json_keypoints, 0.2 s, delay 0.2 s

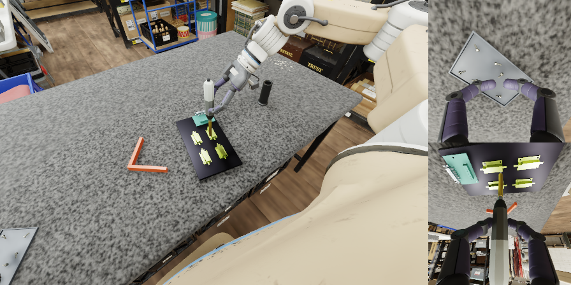R 434 -295 178, 23 61 -76, -93 37 2, 20, tips 0 -18 145, 0 19 146. L 425 348 25, 1 -1 -100, -99 -13 -1, 12, tips 0 15 130, 0 -14 131. Base. Head -37 52. Camera 87 -46 543, 49 -37 -79, -60 -80 0
{"right": {"points": [406.5, -367.5, 269.4, 452.5, -302.3, 177.6, 415.7, -287.4, 178.3], "thumb": [0.0, -17.8, 145.4], "index": [0.0, 18.6, 145.7]}, "left": {"points": [424.3, 348.3, 145.4, 409.7, 345.6, 25.3, 440.9, 349.8, 25.6], "thumb": [0.0, 14.6, 130.5], "index": [0.0, -13.6, 130.6]}, "base": [0.0, 0.0, 0.000], "head": [-0.646, 0.907]}

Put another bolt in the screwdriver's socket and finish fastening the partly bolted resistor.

{"right": {"points": [406.0, -369.0, 265.1, 445.4, -301.0, 173.5, 422.1, -291.6, 174.0], "thumb": [0.0, 15.9, 126.5], "index": [0.0, -26.6, 116.5]}, "left": {"points": [424.1, 348.4, 145.5, 409.6, 345.5, 25.4, 440.8, 349.7, 25.6], "thumb": [0.0, 14.5, 130.5], "index": [0.0, -12.8, 130.8]}}
